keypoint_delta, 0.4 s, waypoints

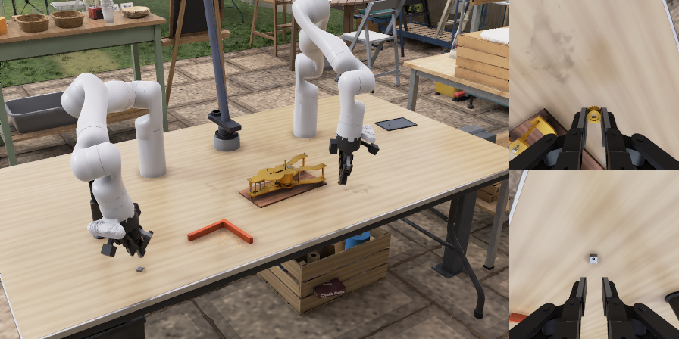R -309 803 1200, 11 94 32, -95 0 32, 19. L 271 792 1583, -6 100 6, 0 6 -100, 16. Camera 876, 0 44 90, 100 1 0

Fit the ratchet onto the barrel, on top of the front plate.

R500500500 L400448551466494524449491488
